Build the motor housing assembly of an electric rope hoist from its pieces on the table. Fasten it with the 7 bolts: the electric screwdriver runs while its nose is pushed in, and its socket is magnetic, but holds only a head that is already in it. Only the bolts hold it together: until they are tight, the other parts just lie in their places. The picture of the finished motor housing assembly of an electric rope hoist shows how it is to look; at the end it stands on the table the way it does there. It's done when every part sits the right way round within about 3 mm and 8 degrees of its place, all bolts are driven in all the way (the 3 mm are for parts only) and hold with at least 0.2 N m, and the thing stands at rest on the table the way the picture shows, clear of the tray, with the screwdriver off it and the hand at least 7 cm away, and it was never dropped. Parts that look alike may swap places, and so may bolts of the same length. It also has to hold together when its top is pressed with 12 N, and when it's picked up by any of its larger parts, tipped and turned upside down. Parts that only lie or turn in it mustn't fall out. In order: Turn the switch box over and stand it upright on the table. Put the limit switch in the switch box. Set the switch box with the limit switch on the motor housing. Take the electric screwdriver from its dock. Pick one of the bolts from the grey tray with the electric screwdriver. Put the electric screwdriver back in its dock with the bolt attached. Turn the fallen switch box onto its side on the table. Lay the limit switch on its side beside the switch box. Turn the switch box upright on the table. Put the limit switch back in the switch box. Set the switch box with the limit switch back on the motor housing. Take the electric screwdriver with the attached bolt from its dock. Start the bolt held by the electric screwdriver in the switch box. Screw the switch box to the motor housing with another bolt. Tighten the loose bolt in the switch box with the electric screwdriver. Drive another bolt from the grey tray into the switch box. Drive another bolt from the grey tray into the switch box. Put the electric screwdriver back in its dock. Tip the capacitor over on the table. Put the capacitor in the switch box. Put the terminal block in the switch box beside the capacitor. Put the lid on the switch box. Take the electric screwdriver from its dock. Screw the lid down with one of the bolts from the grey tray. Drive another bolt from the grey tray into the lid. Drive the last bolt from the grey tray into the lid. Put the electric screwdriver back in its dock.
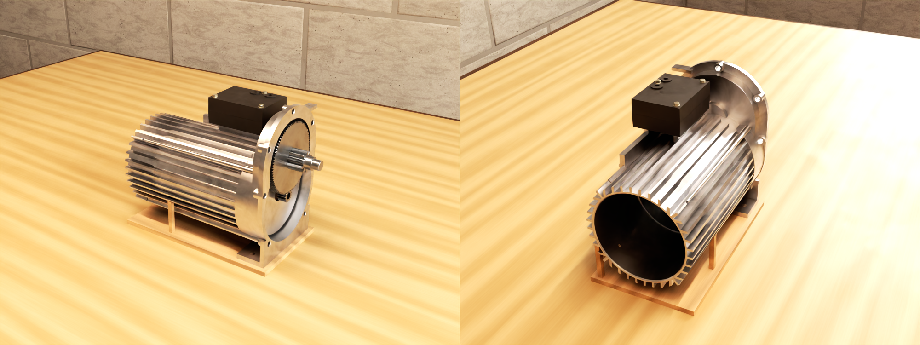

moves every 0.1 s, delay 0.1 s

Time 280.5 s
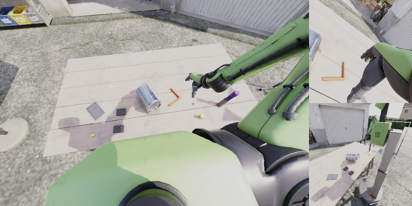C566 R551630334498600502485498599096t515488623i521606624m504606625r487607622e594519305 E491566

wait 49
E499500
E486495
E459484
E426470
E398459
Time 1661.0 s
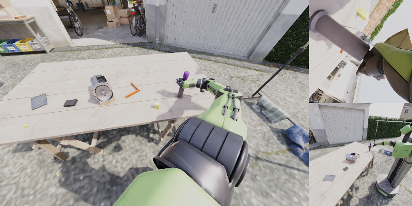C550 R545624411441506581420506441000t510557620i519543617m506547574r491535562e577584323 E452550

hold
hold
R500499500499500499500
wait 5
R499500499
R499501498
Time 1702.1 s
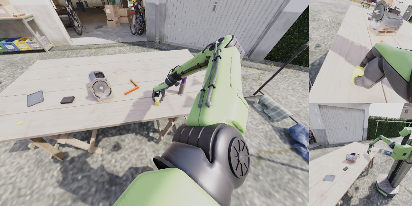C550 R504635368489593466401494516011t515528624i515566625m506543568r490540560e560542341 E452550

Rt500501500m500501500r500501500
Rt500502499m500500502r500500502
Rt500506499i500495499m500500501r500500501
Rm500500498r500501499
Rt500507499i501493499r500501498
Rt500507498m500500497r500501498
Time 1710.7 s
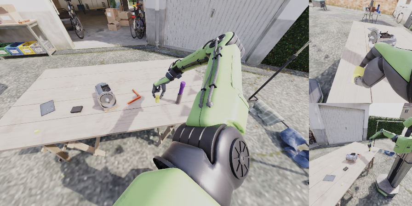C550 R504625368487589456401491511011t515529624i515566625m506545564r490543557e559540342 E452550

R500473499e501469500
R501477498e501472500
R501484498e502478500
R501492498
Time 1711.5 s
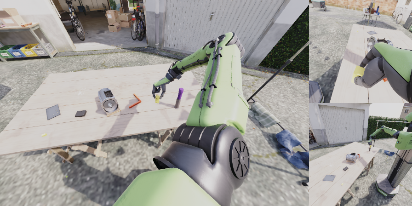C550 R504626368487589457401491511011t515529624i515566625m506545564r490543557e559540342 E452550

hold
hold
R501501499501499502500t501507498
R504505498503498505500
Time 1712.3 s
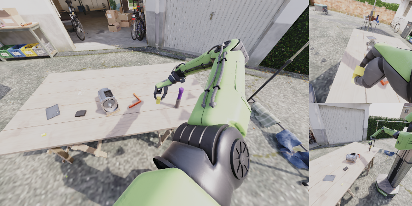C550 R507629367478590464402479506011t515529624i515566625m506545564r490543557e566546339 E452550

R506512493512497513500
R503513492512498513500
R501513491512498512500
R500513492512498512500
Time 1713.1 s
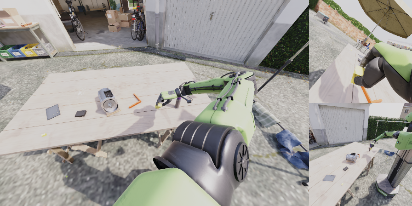C550 R508641362445583494418445485011t515529624i515566625m506545564r490543557e582567326 E452550

R494513493515502509500
R493515494515503508500
R493515495515504505500
R494516497516504503500
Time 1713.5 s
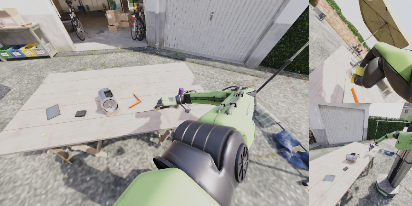C550 R505647360434574514426438475011t515529624i515566625m506545564r490543557e585579318 E452550

R494515498516505501500
R493515499516505500500
R494515499516505499500
R494516498515505498500
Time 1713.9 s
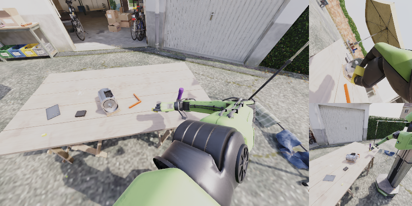C550 R502654360434566536425444465011t515529624i515566625m506545564r490543557e586588310 E452550

R494515498515505497500
R494514498515505496500t502507499
R494513496515505496500
R494513495514505495500t501507498
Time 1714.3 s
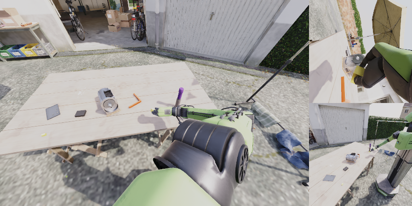C550 R500660360440558556420456459011t515529624i515566625m506545564r490543557e586596303 E452550

R494512495514505495500t500507498
R494511495513505494500
R495511494513504493500
R494511493513504493500
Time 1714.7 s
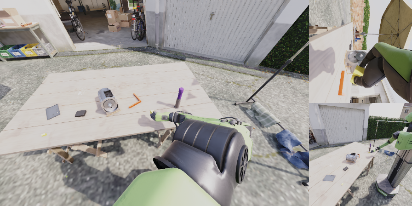C550 R497666359449548571414471458011t516529624i515566625m506545564r490543557e584604295 E452550

R493511493512504493500
R493509493511503492500
R494508493510503492500
R495507494508502493500
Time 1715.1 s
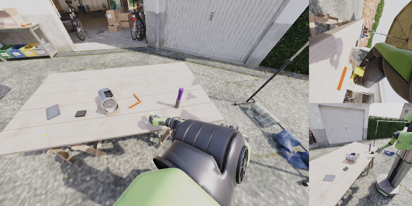C550 R495670357458539582409489459011t516529624i515566625m506545564r490543557e581611287 E452550

R496504496505501496500i501492498
R498501498502500498500
hold
hold
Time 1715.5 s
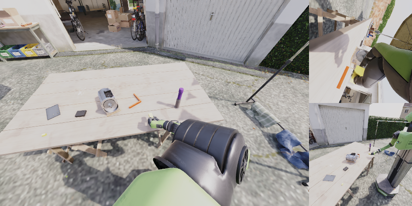C550 R494672355463534586408499461011t516529624i515566625m506545564r490543557e579614283 E452550

Rt500507498
hold
hold
hold
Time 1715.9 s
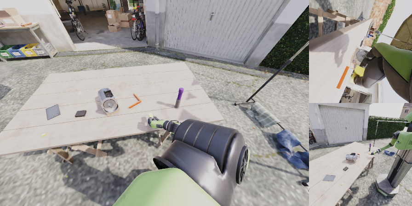C550 R494672355463534586408499461011t516529624i515566625m506545564r490543557e580614283 E452550

hold
hold
hold
hold
hold
Rt500507499
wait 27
Rt499507498
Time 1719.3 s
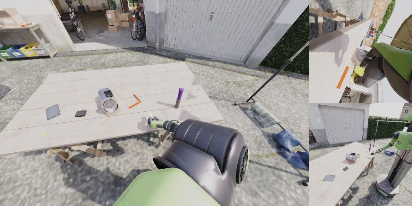C550 R494672355463534586408499461011t515529624i515565625m506545564r490543557e580614283 E452550

hold
Rt500507498
R500501500
R500506500e500506500
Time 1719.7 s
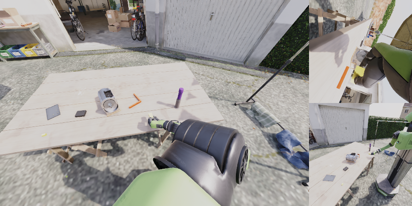C550 R494672355463534586408499461011t514529624i515565625m506545564r490543557e580614283 E452550

R499514500e500515500
R499521500e500522500
R499525500e499526500
R499526500e500527500
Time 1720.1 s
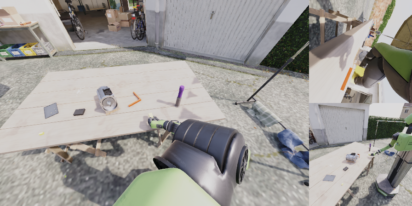C550 R494672355463534586408499461011t514529624i515565625m506545564r490543557e580613283 E452550

R499522500e501524501
R499516500t501507498e502517502
hold
R500501500
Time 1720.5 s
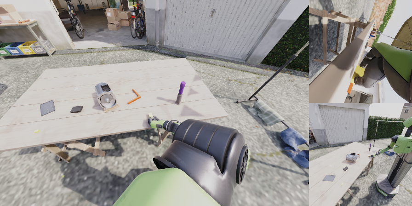C550 R494672355463534586408499461011t515529624i515565625m506545564r490543557e580613283 E452550

hold
hold
hold
hold
hold
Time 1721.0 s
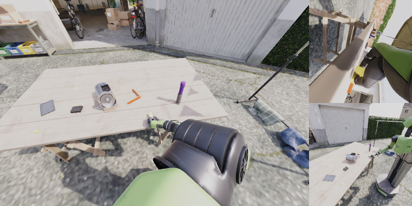C550 R494672355463534586408499461011t515529624i515565625m506545564r490543557e580614283 E452550

hold
hold
Rt501507499
hold
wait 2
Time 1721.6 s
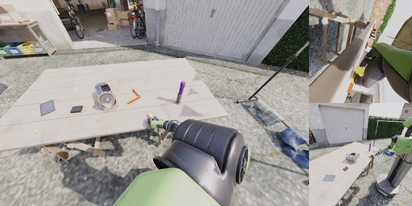C550 R494672355463534586408499461011t515529624i515565625m506545564r490543557e580614283 E452550

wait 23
Rt501507498
hold
hold
hold
hold
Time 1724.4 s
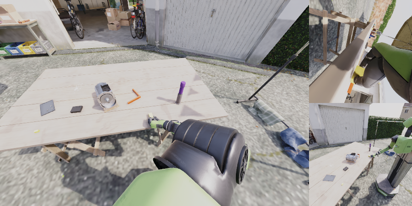C550 R494672355463534586408499461011t515529624i515565625m506545564r490543557e580614283 E452550

hold
Rt500504499i500496499
Rt500501500i500499500
Rt500499500i500501500
Rt500498500i500502500
Rt500496500i500504500
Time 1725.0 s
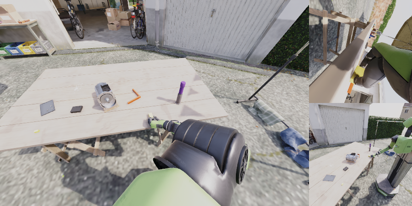C550 R494672355463534586408499461013t515528624i515567626m506545564r490543557e580614283 E452550

Rt500494500i500506500m500500502r500499501
Rt500493500i500506500m500499505r500498505
Rm500499507r500499505
Rm500499506r500499506
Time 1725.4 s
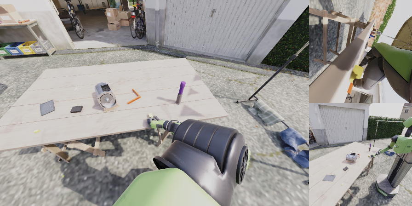C550 R494672355463534586408499461022t515522624i515573625m506544566r490542559e580614283 E452550

Rm500500504r500499504
Rm500500503r500499503
hold
hold
